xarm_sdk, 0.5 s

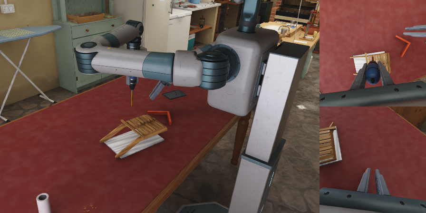R 600 -200 864, 37 40 -84, 73 -69 -1, 19. L 549 57 1058, 2 0 -100, -28 -96 0, 36. Camera -262 1065 1594, 48 -75 -46, -82 -56 6
right.set_servo_cartesian([600.5, -200.0, 864.2, -179.4, -33.3, 46.4])
right.set_gripper_position(124)
left.set_servo_cartesian([548.9, 57.2, 1057.6, -179.8, -1.1, -16.2])
left.set_gripper_position(239)

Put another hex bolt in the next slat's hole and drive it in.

right.set_servo_cartesian([617.0, -346.8, 841.9, -180.1, -12.1, 15.0])
right.set_gripper_position(98)
left.set_servo_cartesian([548.8, 57.0, 1058.7, -179.8, -1.1, -16.2])
left.set_gripper_position(1)
